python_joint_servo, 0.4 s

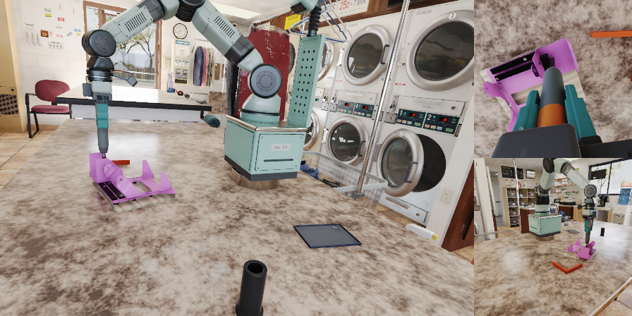R joints 23 47 33 91 -30 51 13, 536 -45 208, 0 0 -100, 13 -99 0, 30. Camera 500 835 371, -42 -86 -28, -91 41 10
arm.servo_j([0.403, 0.814, 0.571, 1.589, -0.530, 0.891, 0.233])
arm.gripper.move(0.030)

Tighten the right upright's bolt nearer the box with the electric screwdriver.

arm.servo_j([0.410, 0.782, 0.585, 1.579, -0.506, 0.929, 0.218])
arm.gripper.move(0.000)
